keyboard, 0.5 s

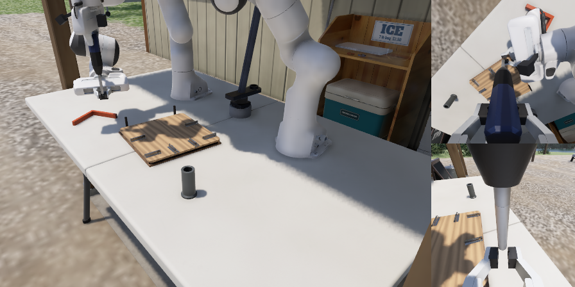R -420 417 1133, 29 25 -92, -95 0 -30, 12. L -416 216 1122, 0 100 1, 1 -1 100, 33. Camera 587, 0 48 88, 100 0 0

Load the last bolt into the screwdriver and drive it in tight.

R> a8 r9 w20 i1 q1 j1 x3 L> d1 r4 w1 x33
